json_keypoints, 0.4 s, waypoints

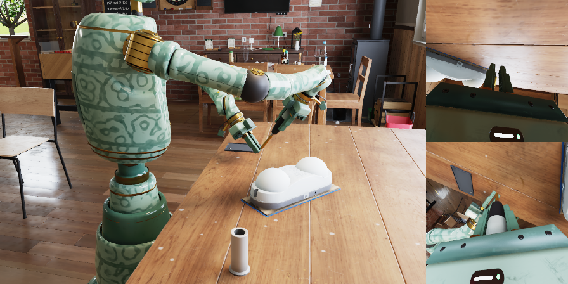R 529 -161 180, -37 43 -82, -7 -90 -44, 30. L 469 -92 67, 43 -51 -74, 76 65 -1, 10. Base. Camera -41 -1303 542, 25 91 -32, 96 -27 -2
{"right": {"points": [573.2, -213.3, 278.2, 530.5, -139.1, 190.6, 526.8, -183.7, 168.7]}, "left": {"points": [417.8, -30.5, 156.4, 480.6, -82.7, 67.3, 458.1, -101.8, 67.4]}, "base": [0.0, 0.0, 0.000]}

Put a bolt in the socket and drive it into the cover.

{"right": {"points": [568.1, -231.8, 316.1, 525.2, -173.6, 219.7, 524.4, -191.7, 211.3]}, "left": {"points": [415.3, -26.5, 159.7, 478.3, -78.7, 70.6, 455.6, -97.9, 70.8]}, "base": [0.0, 0.1, 0.001]}
